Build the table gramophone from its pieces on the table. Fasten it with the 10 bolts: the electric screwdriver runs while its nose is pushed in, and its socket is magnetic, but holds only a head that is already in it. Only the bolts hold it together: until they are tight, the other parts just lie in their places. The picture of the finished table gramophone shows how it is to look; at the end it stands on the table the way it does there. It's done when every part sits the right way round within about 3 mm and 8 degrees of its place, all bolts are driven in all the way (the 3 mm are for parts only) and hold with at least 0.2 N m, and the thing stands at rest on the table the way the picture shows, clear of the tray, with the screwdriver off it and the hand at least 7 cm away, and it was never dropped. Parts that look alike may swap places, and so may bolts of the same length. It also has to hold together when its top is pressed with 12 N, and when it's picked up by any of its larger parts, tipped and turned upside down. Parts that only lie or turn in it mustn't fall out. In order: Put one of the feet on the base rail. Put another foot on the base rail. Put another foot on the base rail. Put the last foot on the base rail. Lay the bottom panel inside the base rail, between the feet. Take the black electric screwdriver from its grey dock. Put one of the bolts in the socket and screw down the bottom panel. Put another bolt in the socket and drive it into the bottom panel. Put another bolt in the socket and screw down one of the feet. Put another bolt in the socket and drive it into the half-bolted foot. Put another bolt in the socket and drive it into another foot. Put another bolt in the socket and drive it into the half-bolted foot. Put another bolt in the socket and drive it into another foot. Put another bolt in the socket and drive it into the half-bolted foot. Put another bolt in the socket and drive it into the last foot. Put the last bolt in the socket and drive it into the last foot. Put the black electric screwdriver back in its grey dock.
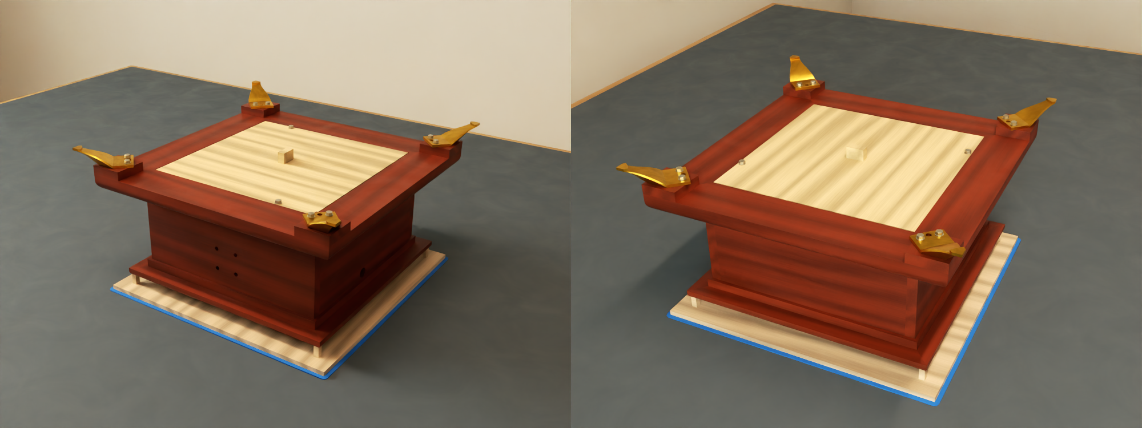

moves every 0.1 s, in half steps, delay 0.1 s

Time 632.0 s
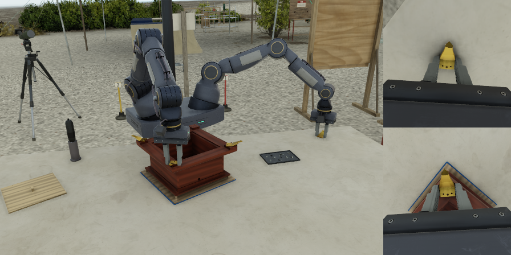C522 R482624488500600500402500521042e461530555 L659661618500600500580500439028e604555649

hold
R496498502 L496498502
R498494503 L496494502
R499480502 L493484501
R497464501500500500503 L488470500
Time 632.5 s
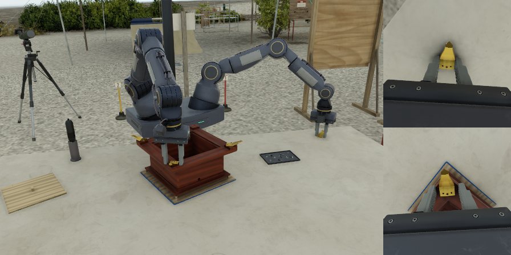C522 R482622488500600499402500521042e460529556 L659660618500600500580500440028e604554649

R493448501500496500500 L472462493500498500500
R487436502500492500500 L450460488500496500500
R475440504500490500500 L427462479500494500500
R458462509500488500497 L414468474500492500500
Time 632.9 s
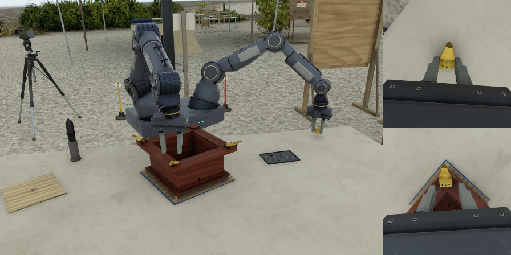C522 R479610488500600499401500516045e457525559 L649653616500600500581500442028e599543649

R436488512500484500500 L403472468500492500500
R416510514500484500493 L399474468500492500500
R406524516501484498500 L402472470502492501500
R402530518500484500500 L403470468501492503500
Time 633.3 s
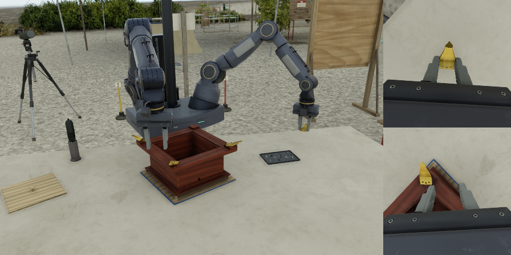C522 R464611491501600499400501505038e448521561 L629647609500600500585500447028e590531647

R402532518500484500500 L405470469499492502500
R402530518500484500500 L407474473500492500500
R400530519500484500500 L403472473500492500500
R401530517500486500497 L404472471500492500500
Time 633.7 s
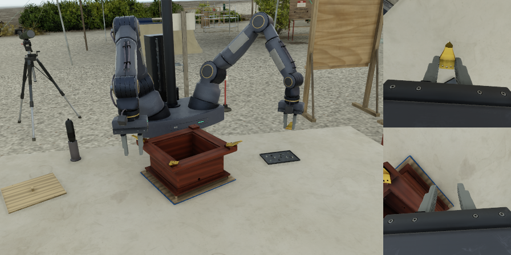C522 R443618495501600499400501492038e437519562 L609641602500600500588500452028e580522645

R401528517500486500500 L404472471499492502500
R402528515500484500500 L404472471499492502500
R406528516499484502500 L408474471500492500500
R402532518499484502500 L403474468502490501500
